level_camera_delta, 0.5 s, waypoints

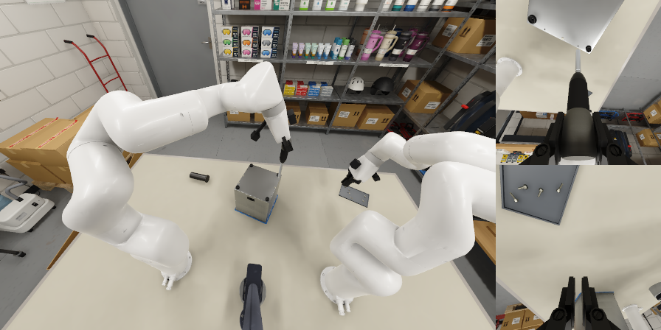R 499 662 507, -38 92 -11, -14 -17 -98, 8. L 144 394 482, 42 91 1, -3 0 100, 34. Camera 1568, 0 73 68, 100 0 0

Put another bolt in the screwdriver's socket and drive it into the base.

R574531492485596468501 L500499500500500500486
